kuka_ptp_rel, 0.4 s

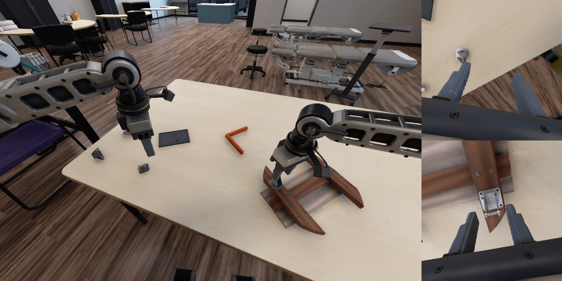R joints 84 50 -98 111 -99 79 -147, 404 -194 109, 0 0 -100, -50 87 0, 41. L joints 81 51 -77 112 -94 100 -2, 409 216 201, -1 4 -100, -88 -48 -1, 60. Torso joints 405. Base. Head 5 45. Camera 121 7 521, 71 6 -71, 9 -100 0

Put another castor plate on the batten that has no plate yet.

R: PTP_REL {A1 0.77, A2 0.33, A3 0.59, A4 0.57, A5 0.82, A6 0.95, A7 0.05}
L: PTP_REL {A1 -3.38, A2 8.65, A3 -1.37, A4 -7.21, A5 -5.13, A6 -4.39, A7 -25.10}
